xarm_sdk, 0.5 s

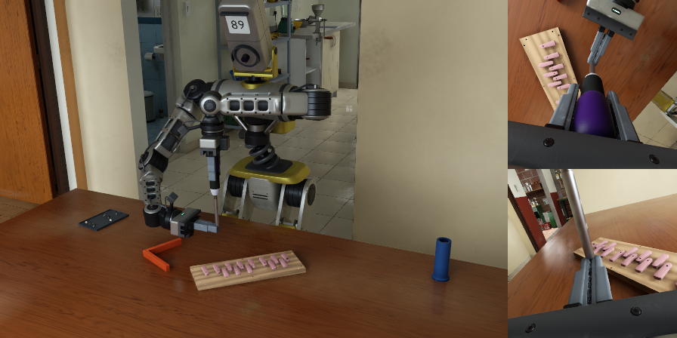R 451 60 90, -9 99 -6, 100 9 0, 2. L 450 68 263, 0 0 -100, -97 -26 0, 34. Base. Camera 1817 891 829, -84 -43 -33, -45 89 -2
right.set_servo_cartesian([450.7, 60.1, 89.7, -179.4, -86.7, 94.4])
right.set_gripper_position(12)
left.set_servo_cartesian([450.5, 67.9, 262.6, 179.9, -0.1, -75.0])
left.set_gripper_position(265)
base.move(0.0, 0.0, 0.0)

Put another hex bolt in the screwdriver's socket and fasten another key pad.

right.set_servo_cartesian([450.6, 60.1, 89.3, -177.9, -87.2, 92.9])
right.set_gripper_position(74)
left.set_servo_cartesian([450.0, 68.0, 262.5, 179.8, 0.0, -75.1])
left.set_gripper_position(185)
base.move(-0.2, 0.0, 0.0)
